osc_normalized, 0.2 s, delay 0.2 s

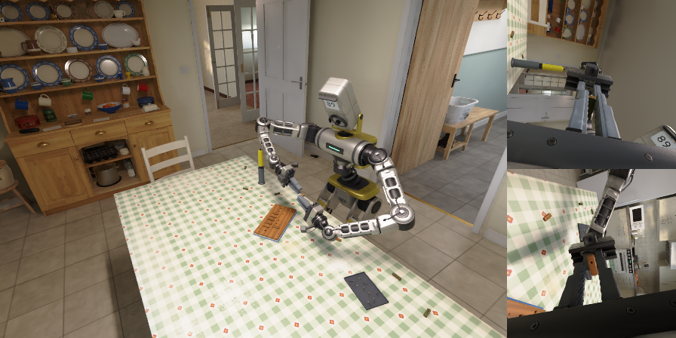R 378 35 213, 0 94 -34, 0 34 94, 19. L 406 80 196, 1 -94 35, 1 35 94, 11. Base. Camera 1137 886 936, -46 -76 -47, -84 54 -5

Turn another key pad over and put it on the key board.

[0.019, 0.046, -0.019, 0.000, 0.000, -0.014, 0.65, 0.000, 0.000, 0.000, 0.000, 0.000, 0.000, 1.00, 0.000, 0.000, 0.000]
